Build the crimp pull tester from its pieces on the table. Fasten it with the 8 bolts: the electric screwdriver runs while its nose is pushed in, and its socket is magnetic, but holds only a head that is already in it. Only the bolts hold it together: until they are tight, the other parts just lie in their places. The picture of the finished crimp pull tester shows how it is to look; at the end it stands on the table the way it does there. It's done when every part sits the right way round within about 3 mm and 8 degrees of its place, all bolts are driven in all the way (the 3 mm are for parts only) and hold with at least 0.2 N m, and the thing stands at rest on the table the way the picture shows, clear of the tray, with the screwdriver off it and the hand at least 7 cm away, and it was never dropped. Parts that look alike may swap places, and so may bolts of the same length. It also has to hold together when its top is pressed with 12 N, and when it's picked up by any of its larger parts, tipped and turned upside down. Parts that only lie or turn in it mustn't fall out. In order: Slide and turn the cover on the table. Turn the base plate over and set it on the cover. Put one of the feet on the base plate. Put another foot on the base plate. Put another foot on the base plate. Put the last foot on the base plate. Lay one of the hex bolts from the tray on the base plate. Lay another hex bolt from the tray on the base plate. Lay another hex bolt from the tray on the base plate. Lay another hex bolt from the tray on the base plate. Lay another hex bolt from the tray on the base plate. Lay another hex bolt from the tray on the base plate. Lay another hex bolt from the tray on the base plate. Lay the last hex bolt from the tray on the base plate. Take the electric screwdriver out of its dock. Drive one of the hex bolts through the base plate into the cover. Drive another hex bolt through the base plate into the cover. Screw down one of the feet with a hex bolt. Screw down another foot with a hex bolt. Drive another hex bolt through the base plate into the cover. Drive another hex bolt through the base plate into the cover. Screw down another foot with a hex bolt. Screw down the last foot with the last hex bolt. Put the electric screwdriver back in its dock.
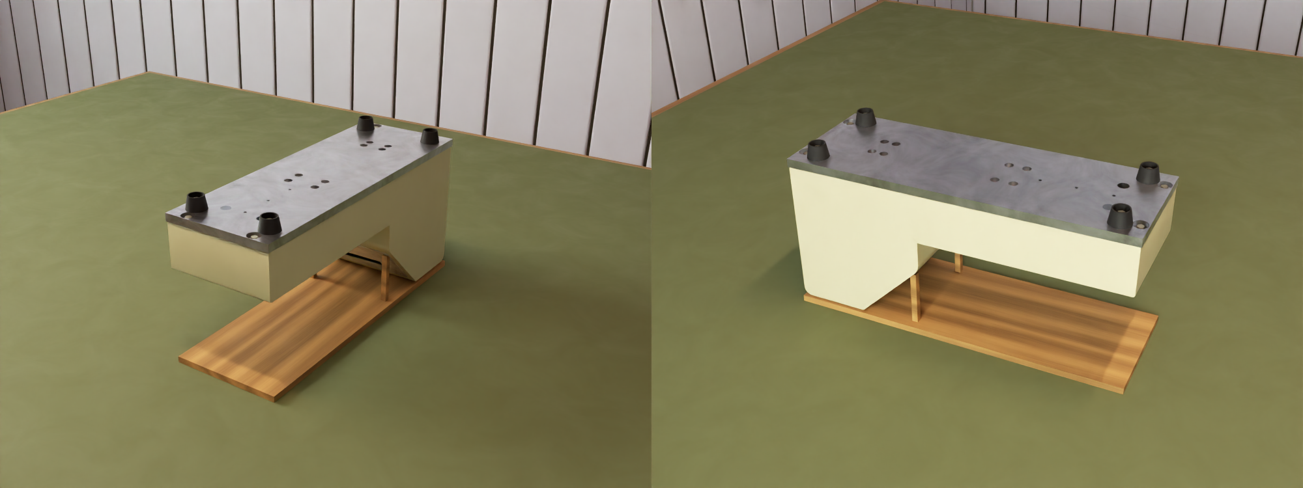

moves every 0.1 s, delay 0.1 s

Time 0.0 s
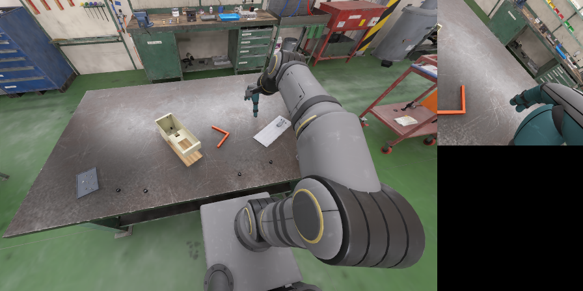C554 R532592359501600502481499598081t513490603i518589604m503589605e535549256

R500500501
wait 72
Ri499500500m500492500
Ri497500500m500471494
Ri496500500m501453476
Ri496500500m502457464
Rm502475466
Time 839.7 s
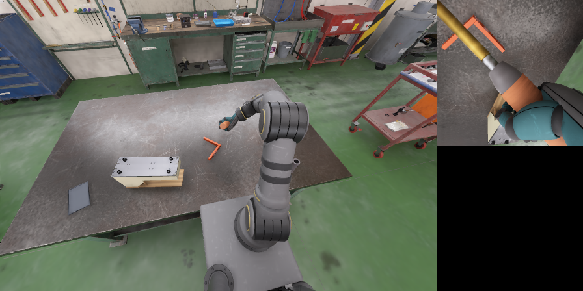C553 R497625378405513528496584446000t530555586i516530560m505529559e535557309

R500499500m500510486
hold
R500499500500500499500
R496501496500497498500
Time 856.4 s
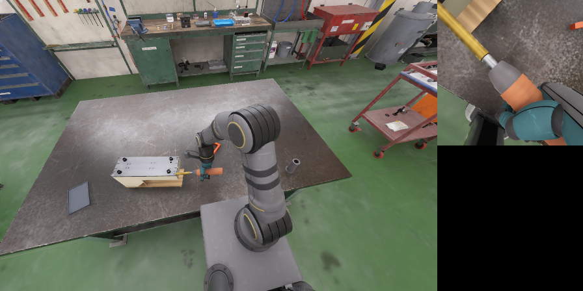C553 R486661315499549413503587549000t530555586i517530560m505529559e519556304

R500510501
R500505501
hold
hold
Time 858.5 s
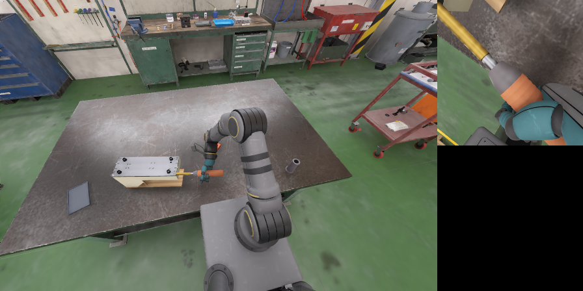C553 R485656314493492401497600492000t530555586i516530560m505529559e520575324

hold
hold
Ri502508486
hold
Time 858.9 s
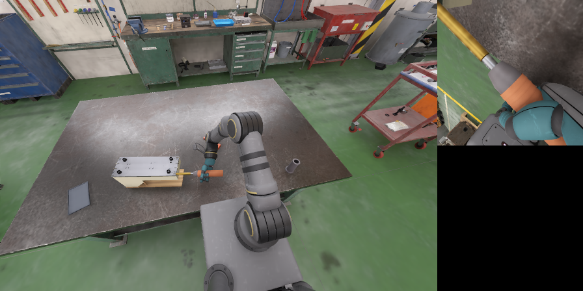C553 R485655314492478403497598478000t530555585i517530560m505529559e520579326

hold
hold
Rt498504498
hold
hold
hold
hold
hold
Ri501508486
hold
hold
hold
Rm500510488
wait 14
Ri502508486
hold
hold
hold
hold
hold
hold
Rt498503498
hold
hold
hold
R501495500
R505485500500500500500
R508474499499502498500
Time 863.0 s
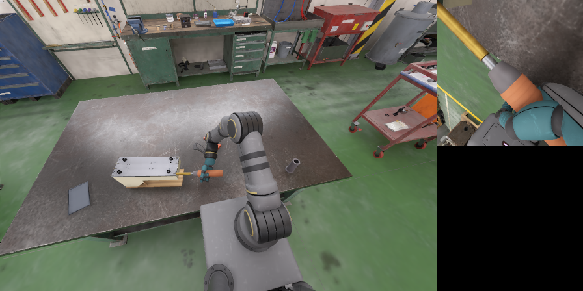C553 R485654314492478403497598478000t530555585i517530560m505529559e520579326

R509467496496506494500
R507466494493510489500
R503469492491513486500t499504498
R499472493491514484500
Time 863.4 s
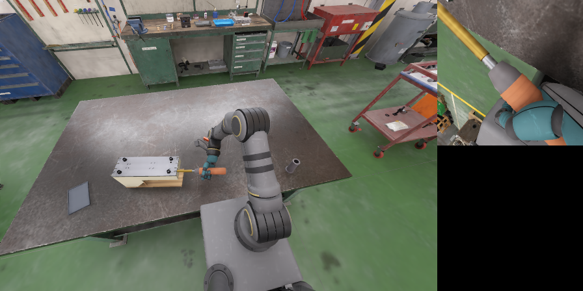C553 R487644313483474405503596474000t530555585i517530560m505529559e522572323

R497474493490514484500
R495476495490515483500m499511488
R493477496490515484500t498504498
R492478497490515483500
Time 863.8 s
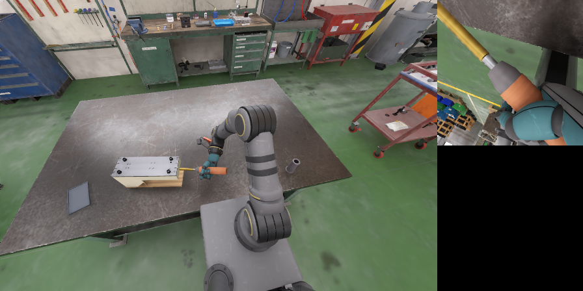C553 R485635311460469414516590460000t530555585i517530560m504529559e524565317

R490479497491515484500
R489479498490515484500
R488480500491515484500m500510488
R487481502490515483500m501510488
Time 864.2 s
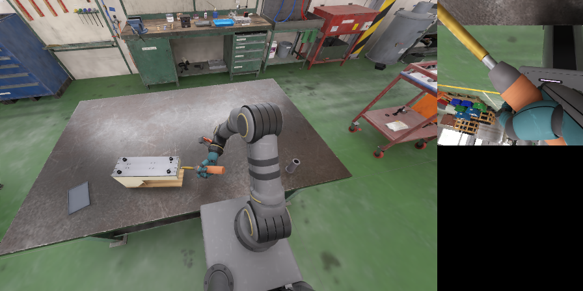C553 R481629311443469424524583449000t530555586i517530560m504529559e524561314

R486482504490515483500
R485482505490515484500
R484483506490515484500
R484484508491515484500
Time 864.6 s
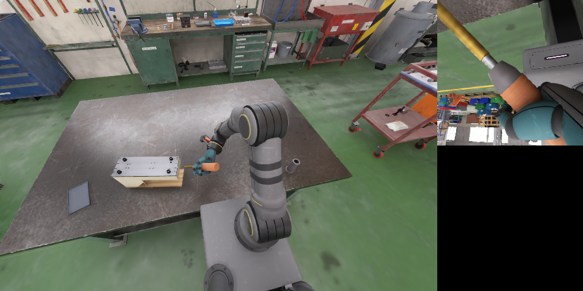C553 R475623312426474438529571436000t530555586i517530560m505529559e525558309

R483486510490515483500
R483488512490515483500
R483490513490515483500
R482491514491515484500
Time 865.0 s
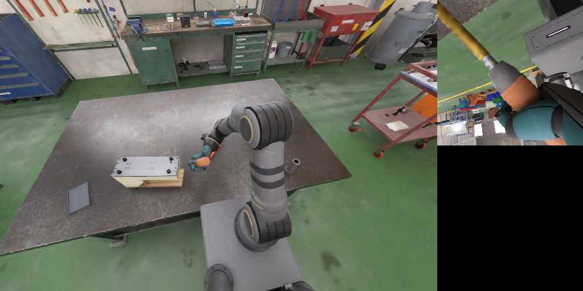C553 R469619316413483454529558424000t530555586i517530560m505529559e524555305

R482492515491515484500
R482494516491515484500
R483496518490515483500
R484497519490515483500
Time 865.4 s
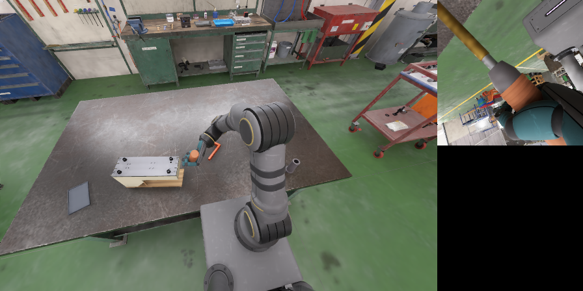C553 R462618321405496471525544414000t530555586i517530560m505529559e524553302

R485498520490515483500
R486499520491515484500
R489500517492513486500i501508485
R492500514494510490500
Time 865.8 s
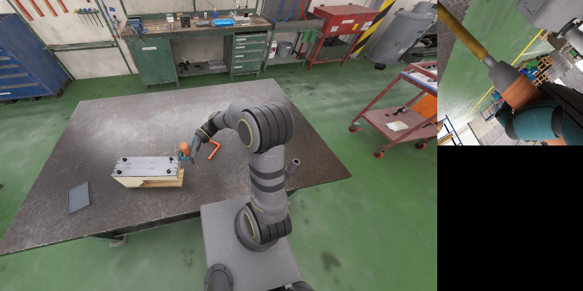C553 R457618328402512486517530406000t530555586i517530560m505529559e523553302

hold
R499500504499503497500
hold
hold
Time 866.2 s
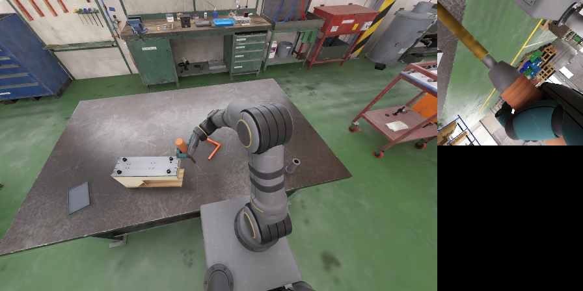C553 R455619331402519492512525404000t530555586i516530560m505529559e523553301

hold
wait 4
R501499501499500499500m499510488
hold
hold
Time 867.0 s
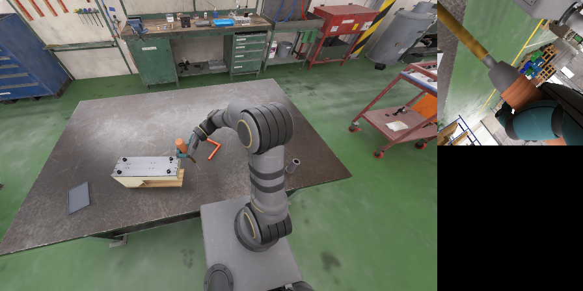C553 R455619331402519492512525404000t530555586i516530560m505529559e523553301

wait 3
Rm501510488
Ri502508486
hold
hold
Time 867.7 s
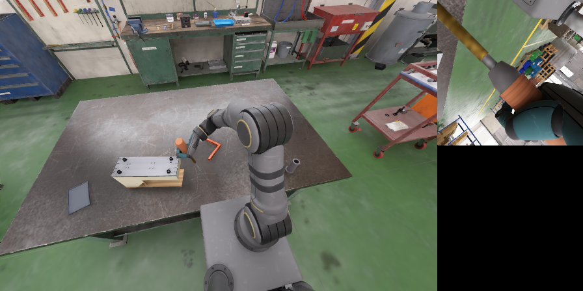C553 R455619331402519492512525404000t530555586i516530560m505529559e523553301

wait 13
Rm500510487
hold
hold
hold
hold
hold
hold
hold
R499499499
R492499497
R482500493
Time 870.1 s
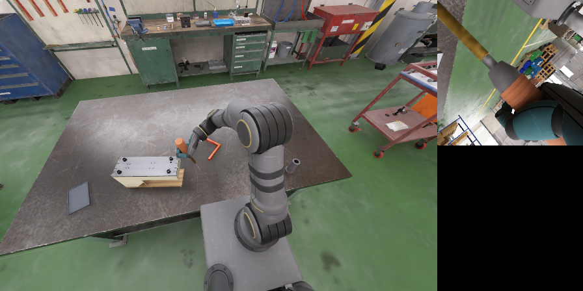C553 R455619331402519492512525404000t530555586i517530560m505529559e522553301

R472500489
R466500486
R462499485
R460500485500500500500
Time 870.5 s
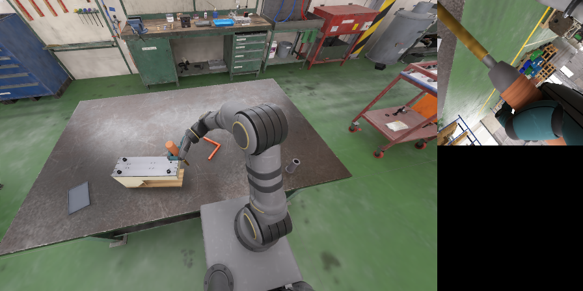C553 R446619328402519492513525404000t530555586i517530560m505529559e520553301

R462501486
R466502488
R477506493m499510488
R487510496
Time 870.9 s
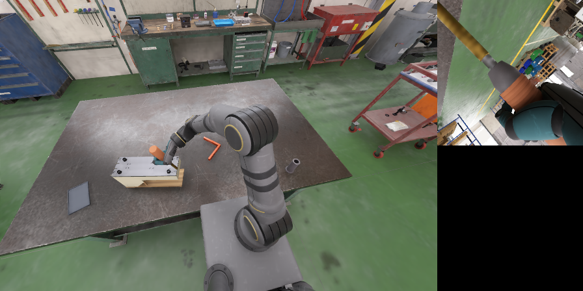C553 R434620323402519492513525404000t530555586i517530560m505529559e516555302

R496509500
R500505500
hold
Rm500510488
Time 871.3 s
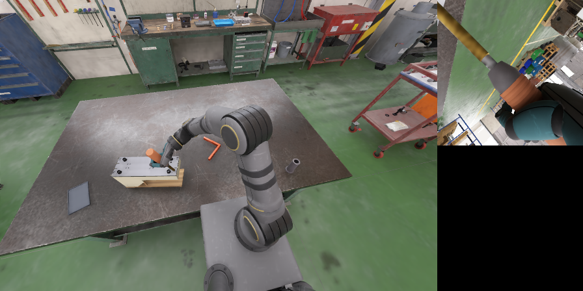C553 R431622322402519492512525404000t530555586i517530560m504529559e515556303

hold
Rm501510488
hold
hold
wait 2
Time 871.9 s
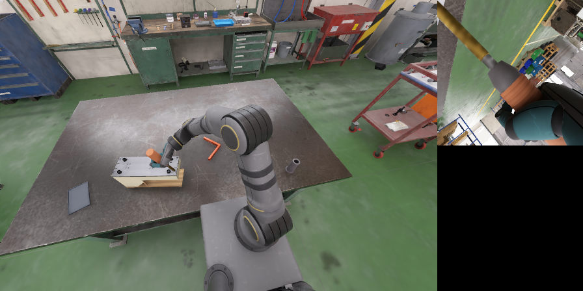C553 R431622322402519492512525404000t530555586i517530560m505529559e515556303

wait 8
Rt498503497
Ri501508485
hold
hold
Rt499503499
hold
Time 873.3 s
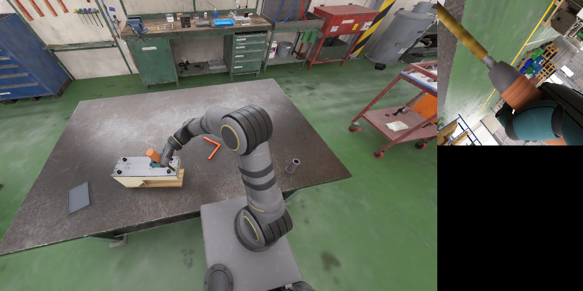C553 R431622322402519492512525404000t530555585i516530560m505529559e515556303

Ri501508486
Rm499511488
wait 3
R500500500i502508486
R499501499m501510488
R499502499
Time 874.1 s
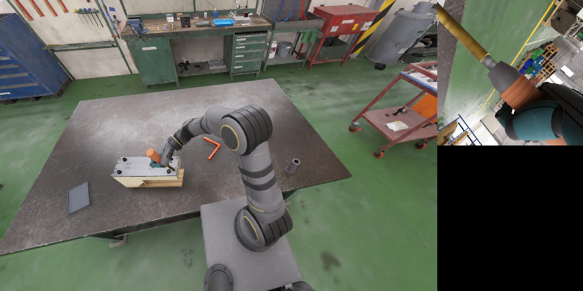C553 R431623322402519492512525404000t530555585i516530560m504529559e515556303

R500502499
R501502500
R501502500
R500502501
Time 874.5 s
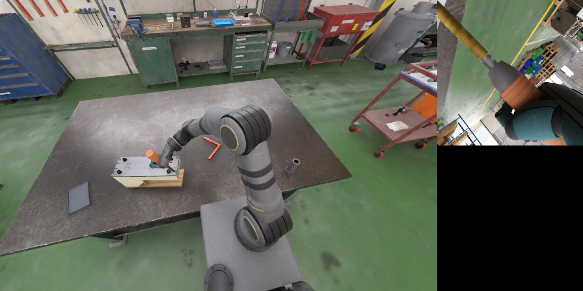C553 R431624322402519492512525404000t530555585i517530560m505529559e514557304

R500502501
R501502501
R502503501
R501499501
R501498501
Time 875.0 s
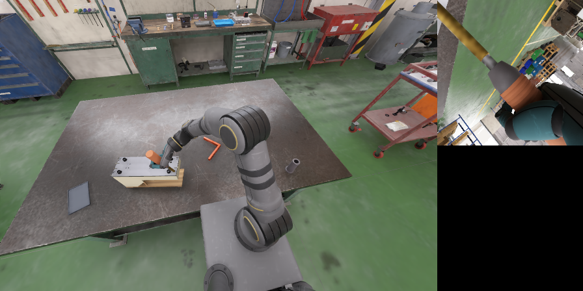C553 R431624322402519492512525404000t530555585i517530560m505529559e514557304

hold
hold
hold
R501499500
Rt498504498
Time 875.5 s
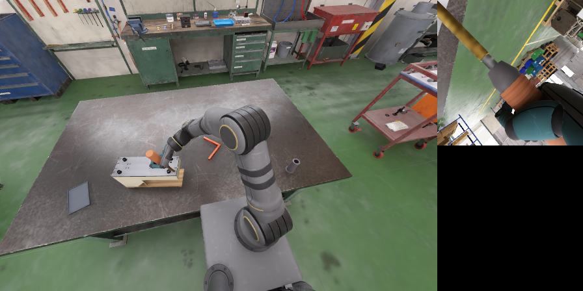C553 R431624322402519492512525404000t530555585i517530560m505529559e514557304

hold
R501500499
hold
R501501499
R500501499
R500500499
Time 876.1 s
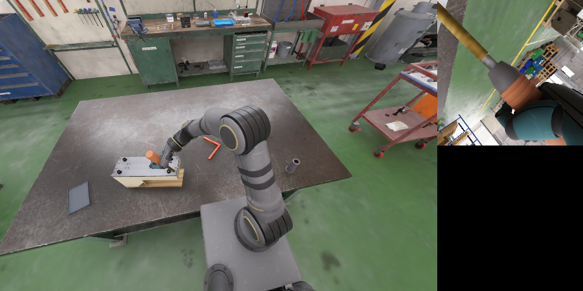C553 R430624322402519492512525404000t530555585i517530560m505529559e514557304

hold
R501499499m500510488
R501499499
R501499498
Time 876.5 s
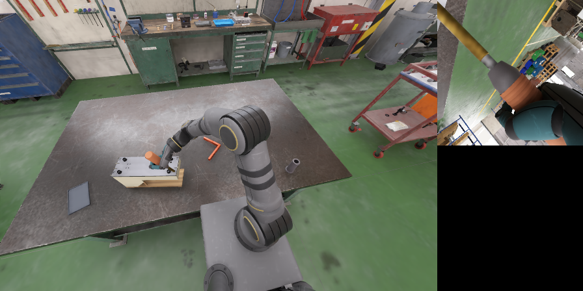C553 R430624321402519492513525404000t530555585i517530560m505529559e514557304

hold
R500499499
R500499499
R500499499
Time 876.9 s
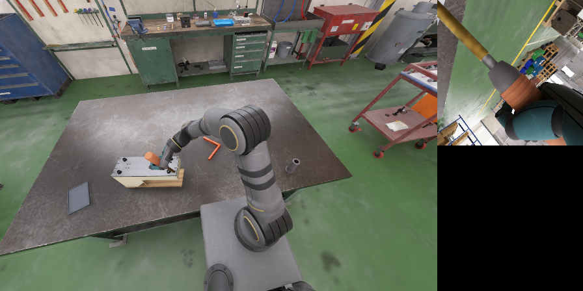C553 R430625321402519492512525404000t530555585i517530560m505529559e514557304

R500499499
R500499499
R500500498
hold
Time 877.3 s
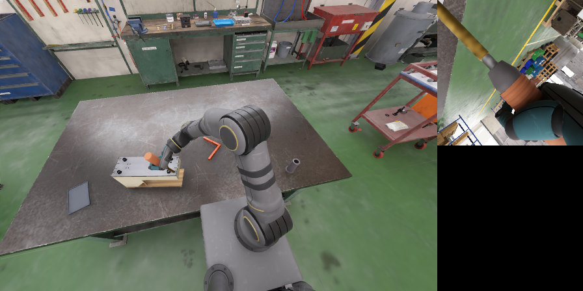C553 R430625321402519492513525404000t530555585i517530560m505529559e514557303

R500500498
hold
R500500499
R501499501498500501500
R504498505496500502500
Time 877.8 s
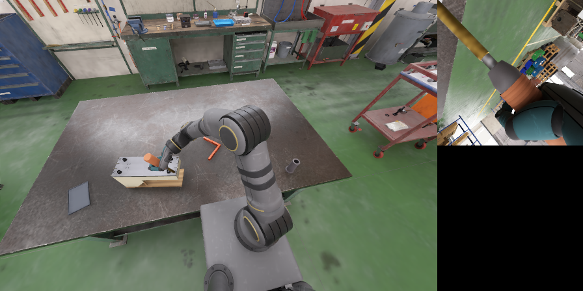C553 R430625320402519492513525404000t530555585i517530560m505529559e514557303

R506497510493500504500
R508497513491500505500
R508497514491500505500
R508497515491500505500
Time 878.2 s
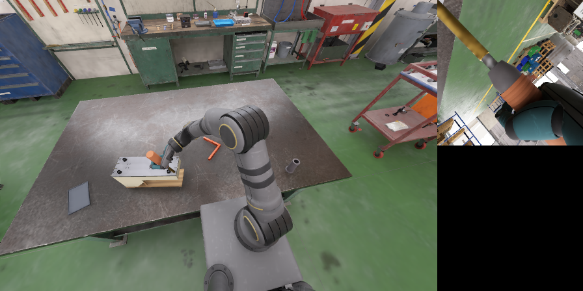C553 R431624322402516491512520403000t530555585i517530560m505529559e514558306

R508498515491500505500
R509498515490500505500
R508498514492500504500
R506499509
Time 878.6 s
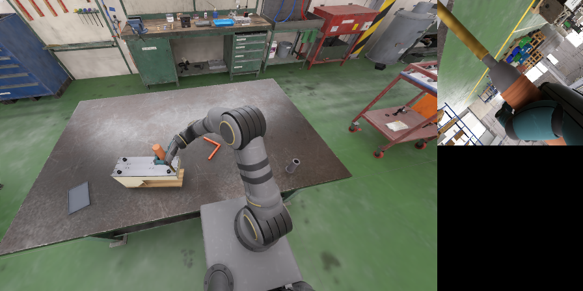C553 R434624327401509490511511401000t530555585i517530560m505529559e514562311

Rm499510487
R501500501499500501500t499504497
hold
hold
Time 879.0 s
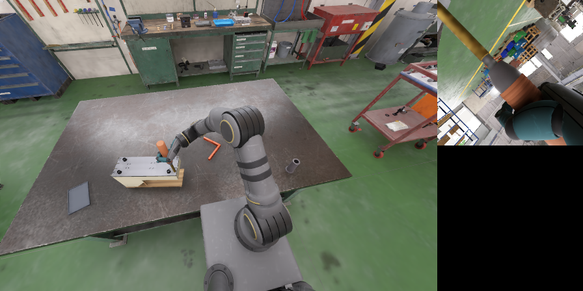C553 R435623329401507489511506401000t530555585i517530560m504529559e514564313

hold
hold
Rm500510487
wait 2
R501500501m501510488
Rt498504498
R501501501
R501501500
hold
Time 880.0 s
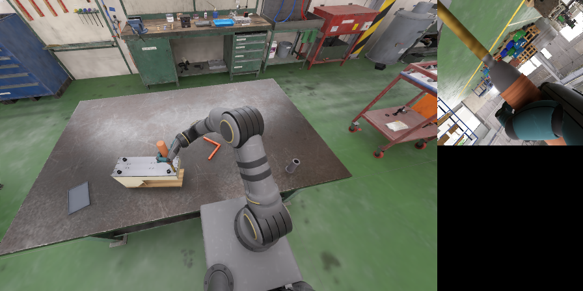C553 R435624329401507489511506401000t530555585i517530560m505529559e514564313

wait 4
Rm500510488
hold
hold
R501502500
hold
hold
Ri501509487
hold
R500502501m499510488
hold
hold
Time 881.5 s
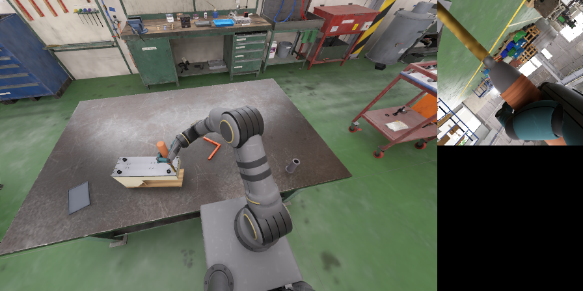C553 R435624329401507489511506401000t530555585i516530560m504529559e514564313

hold
R501502500
Rm501510488
Ri502508486
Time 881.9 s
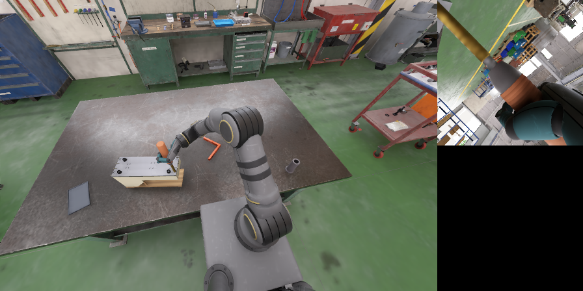C553 R435625329401507489511506401000t530555585i516530560m504529559e514564313

hold
hold
R500502501
hold
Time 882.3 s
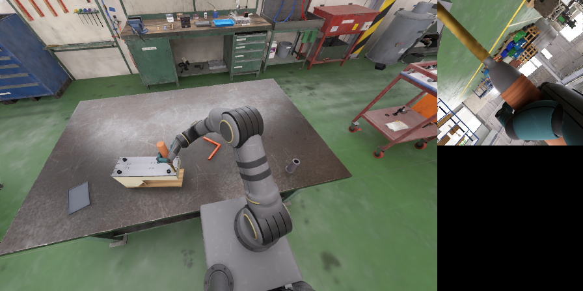C553 R435625329401507489511506401000t530555585i516530560m505529559e514564313

hold
hold
hold
R501502500
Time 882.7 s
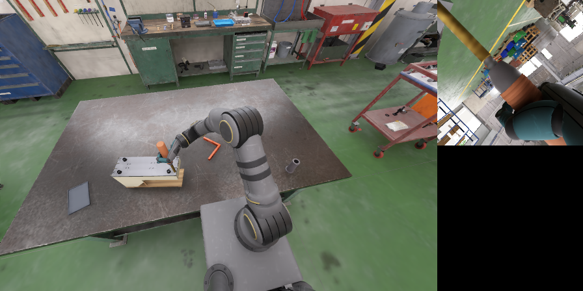C553 R434625329401507489511506401000t530555585i516530560m505529559e514565314

hold
hold
R501502501
hold
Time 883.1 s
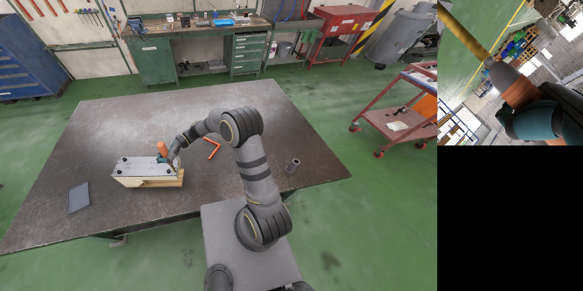C553 R435625329401507489511506401000t530555585i516530560m505529559e514565314

hold
hold
hold
hold
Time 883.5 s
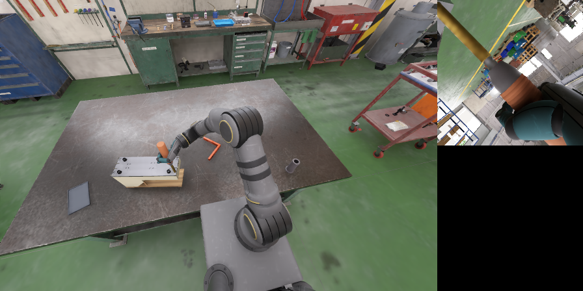C553 R435625329401507489511506401000t530555585i516530560m505529559e514565314

R501502500
hold
hold
R500502501i502508486
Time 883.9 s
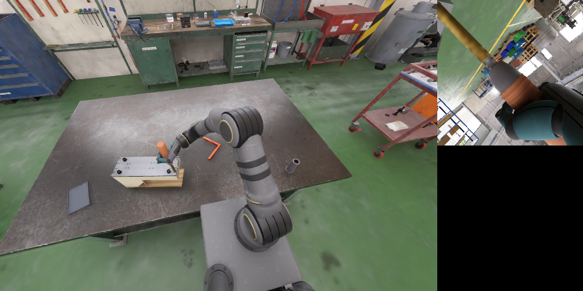C553 R435625329401507489511506401000t530555585i516530560m505529559e514565314

hold
Rt498503498
hold
R501502500
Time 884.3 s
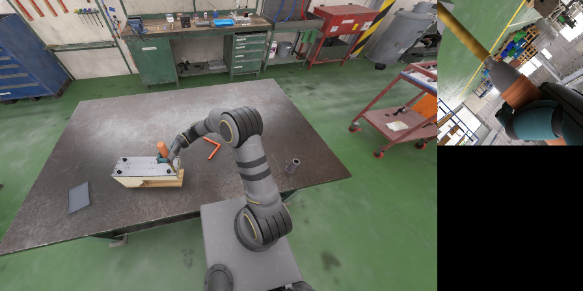C553 R434625329401507489511506401000t530555585i517530560m505529559e514565314

hold
hold
R501502501
hold
